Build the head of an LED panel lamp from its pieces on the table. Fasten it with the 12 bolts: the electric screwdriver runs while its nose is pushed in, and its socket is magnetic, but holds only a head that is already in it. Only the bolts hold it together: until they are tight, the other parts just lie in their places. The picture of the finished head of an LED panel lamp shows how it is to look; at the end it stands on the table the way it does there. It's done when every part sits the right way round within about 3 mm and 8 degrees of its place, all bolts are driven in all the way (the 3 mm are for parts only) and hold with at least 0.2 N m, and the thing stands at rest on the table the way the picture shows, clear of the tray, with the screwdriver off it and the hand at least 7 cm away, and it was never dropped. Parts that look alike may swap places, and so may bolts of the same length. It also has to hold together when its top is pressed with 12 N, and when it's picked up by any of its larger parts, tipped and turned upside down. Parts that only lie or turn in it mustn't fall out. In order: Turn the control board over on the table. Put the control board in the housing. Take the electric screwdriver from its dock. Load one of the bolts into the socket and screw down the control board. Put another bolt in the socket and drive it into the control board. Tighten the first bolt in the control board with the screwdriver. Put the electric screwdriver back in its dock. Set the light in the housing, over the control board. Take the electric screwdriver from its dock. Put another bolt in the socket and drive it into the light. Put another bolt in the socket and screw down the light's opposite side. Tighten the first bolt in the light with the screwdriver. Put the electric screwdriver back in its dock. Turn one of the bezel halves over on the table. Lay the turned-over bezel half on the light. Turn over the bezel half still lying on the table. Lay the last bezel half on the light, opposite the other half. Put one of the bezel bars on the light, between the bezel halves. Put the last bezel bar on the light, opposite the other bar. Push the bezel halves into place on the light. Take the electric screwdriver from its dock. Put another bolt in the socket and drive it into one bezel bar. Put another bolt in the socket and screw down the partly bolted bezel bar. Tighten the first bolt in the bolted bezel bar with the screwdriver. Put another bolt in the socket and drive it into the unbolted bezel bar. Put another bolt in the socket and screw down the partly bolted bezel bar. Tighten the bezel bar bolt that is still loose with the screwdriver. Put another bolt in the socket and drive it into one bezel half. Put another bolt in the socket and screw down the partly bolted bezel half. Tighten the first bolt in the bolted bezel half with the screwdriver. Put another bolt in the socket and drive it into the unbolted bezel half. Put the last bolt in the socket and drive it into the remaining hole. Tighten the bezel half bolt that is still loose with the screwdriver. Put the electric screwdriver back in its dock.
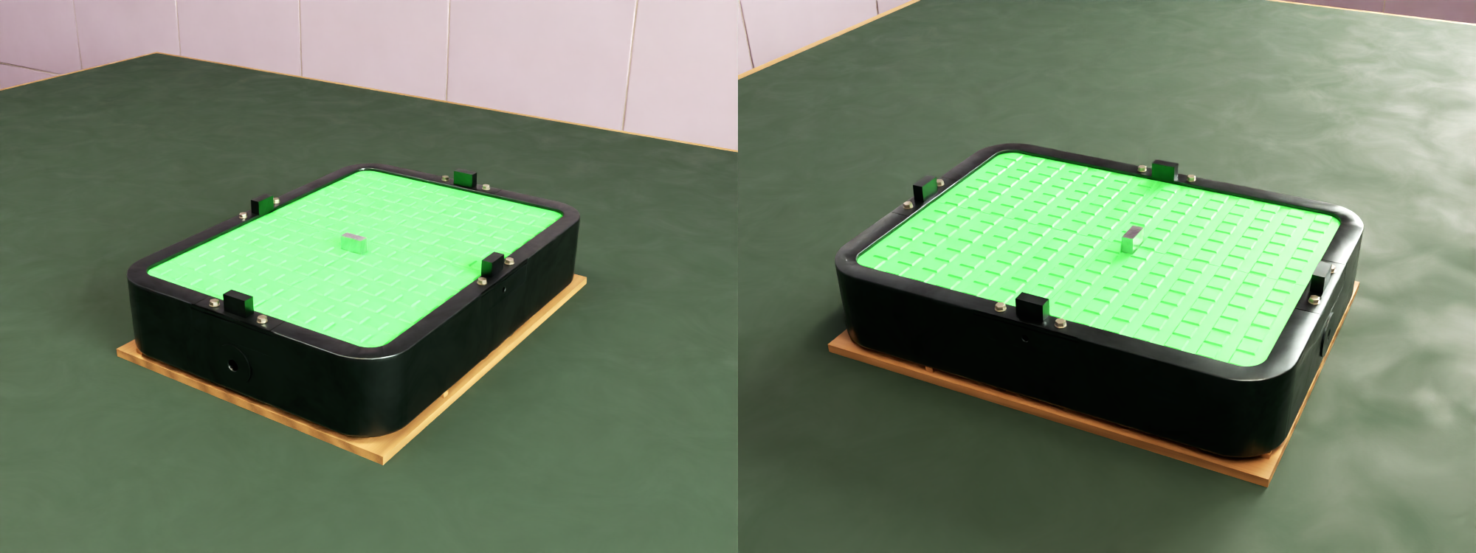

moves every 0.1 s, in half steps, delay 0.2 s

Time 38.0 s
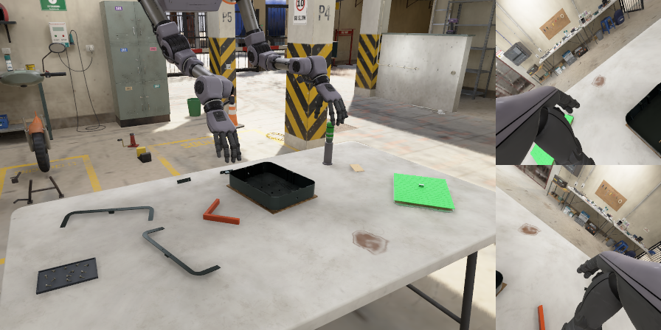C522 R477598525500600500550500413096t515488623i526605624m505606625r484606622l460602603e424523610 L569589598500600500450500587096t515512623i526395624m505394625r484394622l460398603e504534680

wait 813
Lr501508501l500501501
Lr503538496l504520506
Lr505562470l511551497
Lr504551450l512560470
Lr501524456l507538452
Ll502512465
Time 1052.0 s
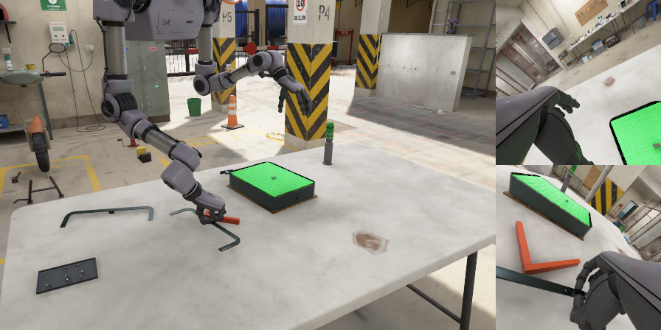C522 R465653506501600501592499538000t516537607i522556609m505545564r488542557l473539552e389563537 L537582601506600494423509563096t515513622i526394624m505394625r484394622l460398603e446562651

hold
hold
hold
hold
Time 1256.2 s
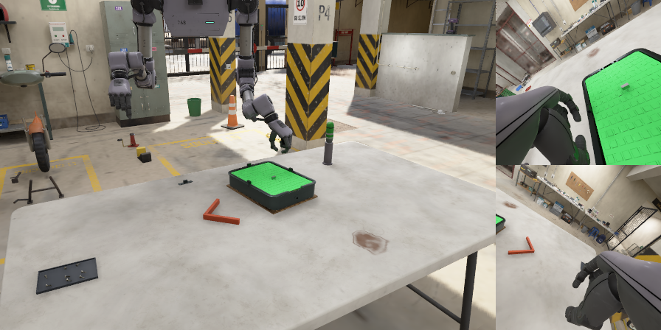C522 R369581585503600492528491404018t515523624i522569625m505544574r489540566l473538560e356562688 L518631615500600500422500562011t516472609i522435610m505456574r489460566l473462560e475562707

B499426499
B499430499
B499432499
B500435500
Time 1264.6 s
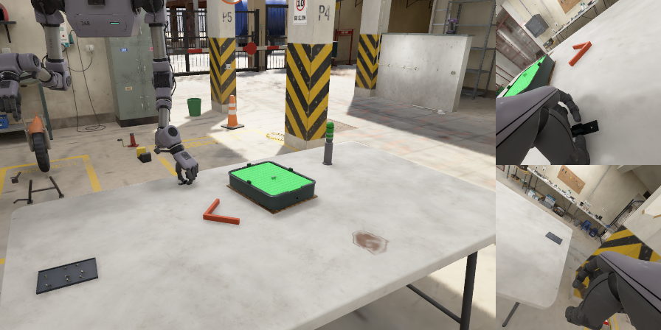C522 R276582577503600492527491404018t515523624i522569625m505544574r489540566l473538560e267562680 L425662605500600500421500561011t516472609i522435610m505456574r489460566l473462560e391564682

hold
hold
hold
hold
L500502500
hold
hold
L500502500
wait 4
Lt499500500
Li500499500
hold
Li500501500
L500498502t500499500
L500496502t501496499i500504499m500500498r500500498l500500498
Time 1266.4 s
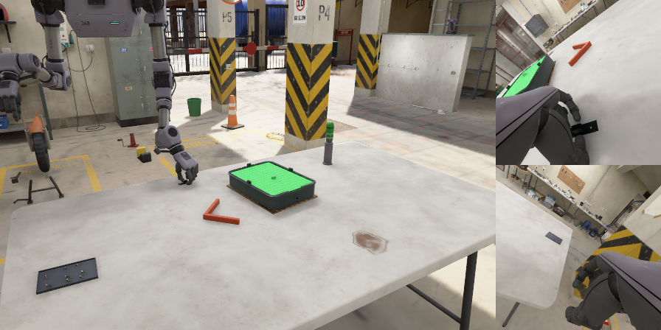C522 R276582577503600492527491404018t515523624i522569625m505544574r489540566l473538560e267562680 L425662605500600500421500561011t515472608i523435610m505456574r489460566l473462560e391564682

L500496500t501495498i500504498m500500497r500500497
Lm500500497r500500497l500500497
Li500502499m500500497r500500497
Lt500499500m500500497r500500497l500500498
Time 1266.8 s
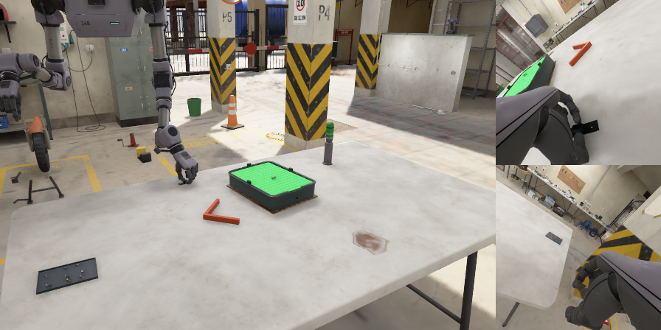C522 R276582577503600492527491404018t515523624i522569625m505544574r489540566l473538560e267562680 L425662605500600500421500561005t516468607i522439608m505456571r489460564l473462557e390564682

Lt500499500i500502500m500500497r500500497l500500498
Lt500498500m500500497r500500497l500500498
Li500502500m500500497r500499497l500499498
Lt500498500i500502500m500500497l500499498
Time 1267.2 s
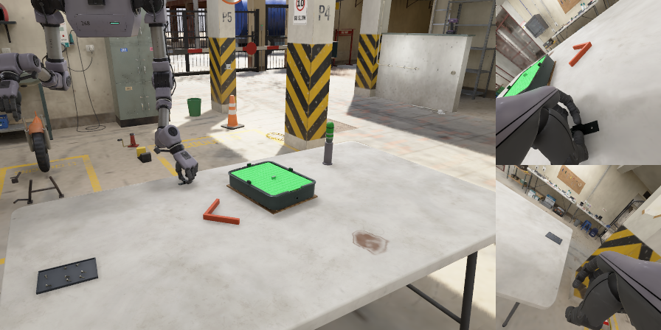C522 R276582577503600492527491404018t515523624i522569625m505544574r489540566l473538560e267562680 L425662605500600500421500561002t516466607i522441608m505456568r489460560l473462555e390564682

Lt500498500i500502500r500499499
Lr500499499l500499499
Lt500498500i500502500
hold
Lt500497500i500502500
hold
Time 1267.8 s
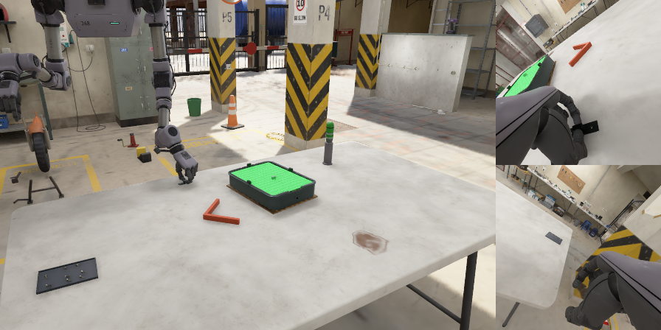C522 R276582577503600492527491404018t515523624i522569625m505544574r489540566l473538560e267562680 L425662605500600500421500561000t516464607i522444608m505456565r488458557l472460552e390564682

Li500502499
Lt500497499i500503499
hold
hold
Lm500499500
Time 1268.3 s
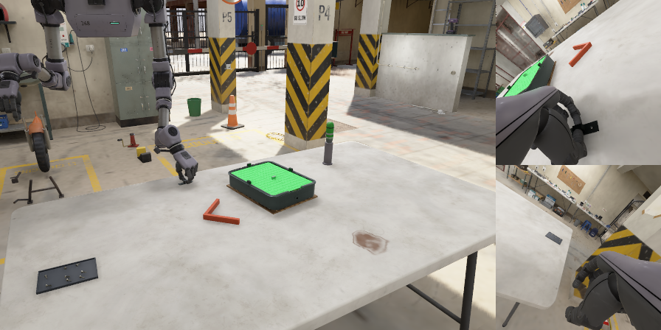C522 R276582577503600492527491404018t515523624i522569625m505544574r489540566l473538560e267562680 L425662605500600500421500561000t516463607i522444608m505456565r488458557l472460552e390564682

hold
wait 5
L500500502
L500498500
L500494500
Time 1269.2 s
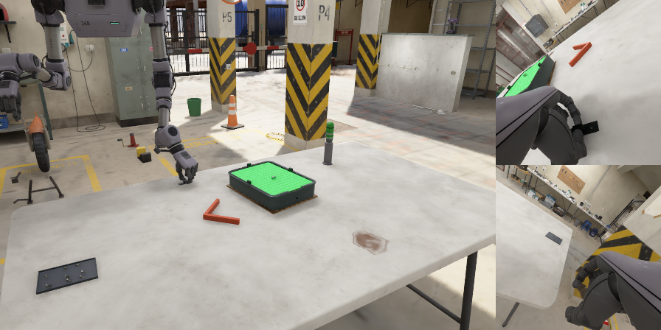C522 R276582577503600492527491404018t515523624i522569625m505544574r489540566l473538560e267562680 L425662605500600500421500561000t516463607i522444609m505455565r488458557l472460552e390564683

L500490500
L500484502
L500478500t501497499
L500474498
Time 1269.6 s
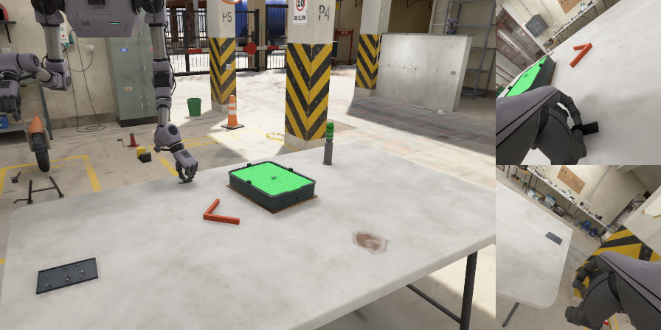C522 R276582577503600492527491404018t515523624i522569625m505544574r489540566l473538560e267562680 L425659606500600500421500561000t515463607i522444609m505455565r488458557l472460552e390564684

L502470500
L500472500
L500478500i500503498
L498486500
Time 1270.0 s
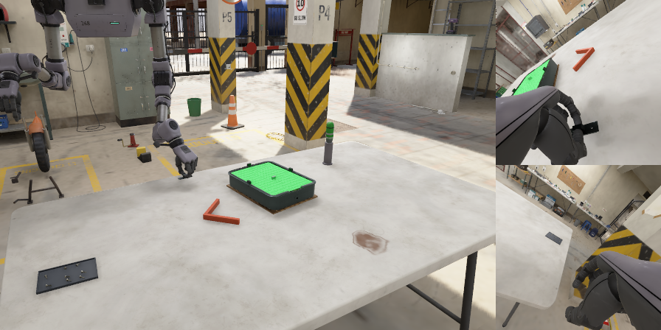C522 R276582577503600492527491404018t515523624i522569625m505544574r489540566l473538560e266562680 L425654606500600500421500561000t516463608i522444609m505455565r488458557l472460552e389563688

L500492500
hold
hold
Li500503499
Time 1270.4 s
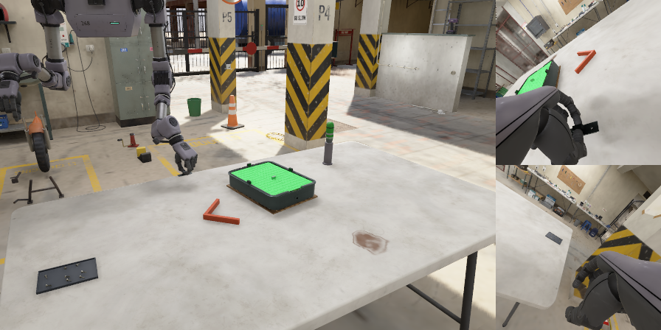C522 R276582577503600492527491404018t515523624i522569625m505544574r489540566l473538560e267562680 L425652606500600500421500561000t516463608i522444608m505455565r488458557l472460552e388563689

hold
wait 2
Lt501496499
hold
Li500504498
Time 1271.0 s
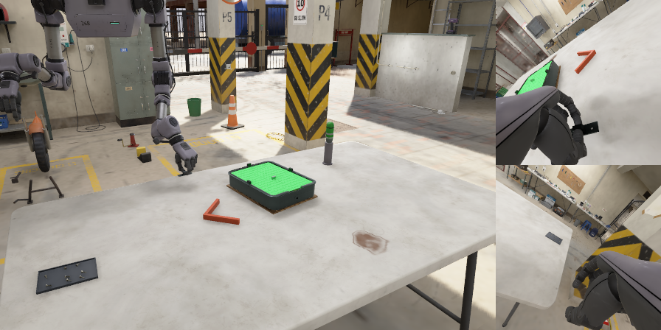C522 R276582577503600492527491404018t515523624i522569625m505544574r489540566l473538560e267562680 L425652606500600500421500561000t516463608i522445609m505455565r488458557l472460552e389563689

Lt501497499
Li500503498
Lr500500501
Lt501498499i500503499m500501501l500500501
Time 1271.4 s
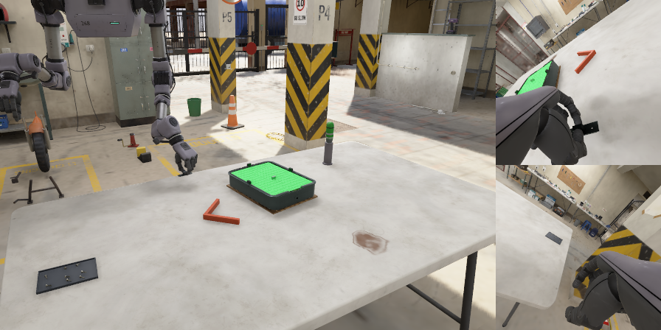C522 R276582577503600492527491404018t515523624i522569625m505544574r489540566l473538560e267562680 L425652606500600500421500561000t516463608i522444609m505455565r488458557l472460552e389563689

hold
Lr500500501
Lm500500501
L500498500l500501501
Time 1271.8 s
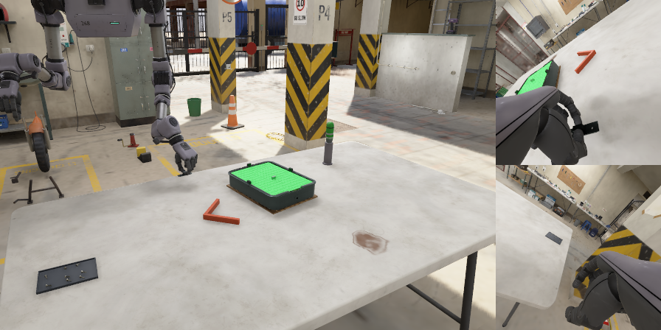C522 R276582577503600492527491404018t515523624i522569625m505544574r489540566l473538560e267562680 L425652606500600500421500561000t516463608i522445609m505456566r488458559l472460553e389563689

L500490500t500498499i500502498m500500502r500501501
L500476500i500502499r500501502l500501501
L500456500m500500502l500500501
L500438500
L500426500t501497499i500503498m500500499
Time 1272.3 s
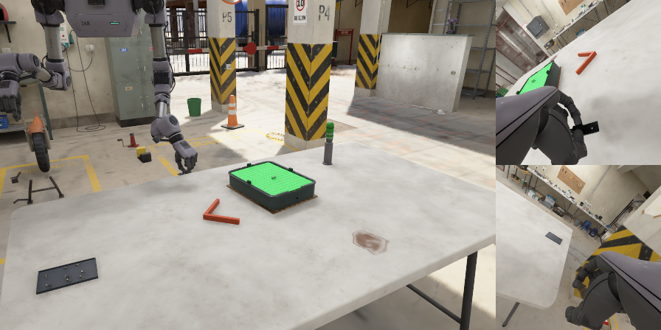C522 R276582577503600492527491404018t515523624i522569625m505544574r489540566l473538560e266562680 L425648606500600500421500561000t516463608i522444609m505456568r488459560l473461554e388563692

L500426502m500500499r500500499
L500436500l500500499
L499456498
L499478498
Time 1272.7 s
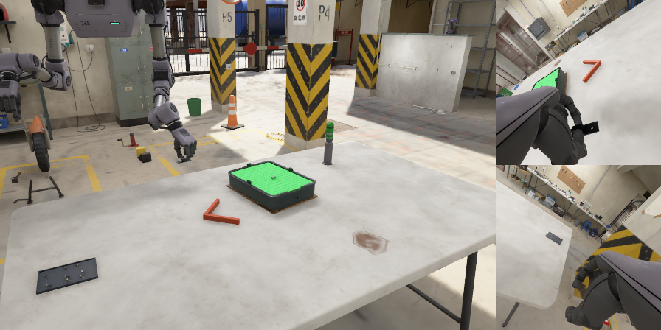C522 R276582577503600492527491404018t515523624i522569625m505544574r489540566l473538560e266562680 L425633606500600500421500561000t516463608i522445609m505456567r488459560l473461555e386562698

L500494500m500500499
Lr500499499
hold
hold
